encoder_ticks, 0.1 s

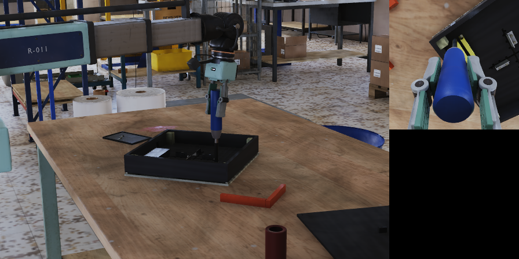R joints -13 91 136 136 0 -101 -1, 722 158 200, -17 -4 -98, -25 97 1, 31. Torso joints 685. Base. Camera 16 -1396 583, 37 90 -25, 92 -39 -2
1897,3080,136,136,2047,900,2035,31,685,0,0,2048

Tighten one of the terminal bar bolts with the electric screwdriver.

1897,3078,135,135,2044,909,2034,22,685,0,0,2048
